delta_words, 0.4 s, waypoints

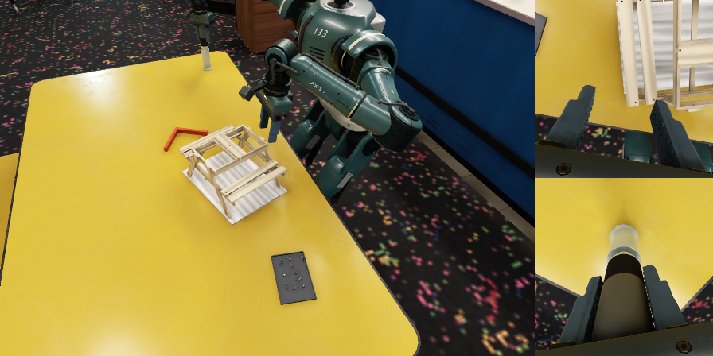R -306 727 1692, 0 100 0, -91 0 40, 36. L 2 571 754, -14 99 -1, -36 -5 93, 52. Base. Camera 885, 0 70 71, 100 0 0

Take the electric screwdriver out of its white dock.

R up 19 close 36 B500500500
